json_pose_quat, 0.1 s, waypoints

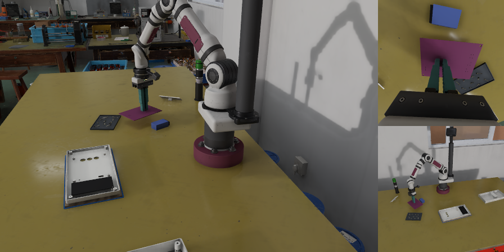R 215 -368 818, -1 -1 -100, 84 54 -1, 7. Camera 314 918 1303, -20 -89 -41, -97 22 0
{"arm": {"position": [0.215, -0.368, 0.818], "rotation": [0.000, -0.479, -0.878, 0.005], "gripper": 0.007}}

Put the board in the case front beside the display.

{"arm": {"position": [0.257, -0.294, 0.833], "rotation": [0.003, -0.625, -0.780, 0.001], "gripper": 0.000}}
